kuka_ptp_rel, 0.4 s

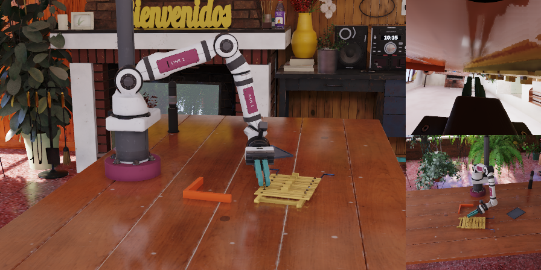R joints -16 66 101 -106 84 -39, 413 -120 34, 20 -91 -35, 98 22 -1, 6. Camera 556 -1611 514, -20 95 -23, 98 20 -1

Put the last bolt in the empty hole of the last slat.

PTP_REL {A1 0.02, A2 1.02, A3 -0.67, A4 -0.12, A5 -0.07, A6 0.40}
GRIP(5.4)
